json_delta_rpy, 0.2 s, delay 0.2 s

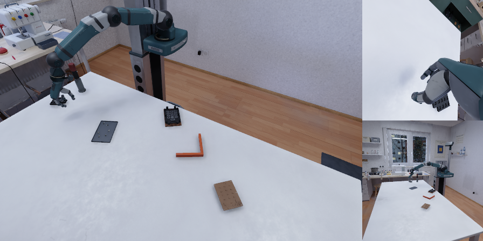R -154 -660 75, 7 35 -94, -24 -90 -35, 27, tips 15 18 124, 15 76 125, 6 44 74. Base. Camera 799 -1069 780, -34 61 -71, 86 50 2

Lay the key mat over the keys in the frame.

{"arm": {"position": {"x": -4.1, "y": 0.2, "z": -0.5}, "rotation": {"roll": -0.5, "pitch": 0.0, "yaw": -1.6}, "grip": 0.29}}
